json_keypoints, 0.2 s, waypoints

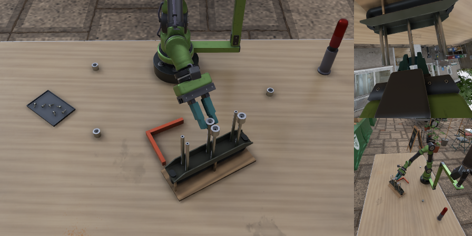R 418 95 194, 66 38 -64, -50 87 0, 23. Camera 1025 34 956, -63 -2 -78, -1 100 -2
{"arm": {"points": [338.6, 48.8, 271.7, 428.9, 76.2, 194.4, 407.3, 113.6, 194.5]}}

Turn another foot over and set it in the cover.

{"arm": {"points": [338.7, 48.8, 270.3, 426.5, 80.4, 193.1, 409.8, 109.3, 193.1]}}
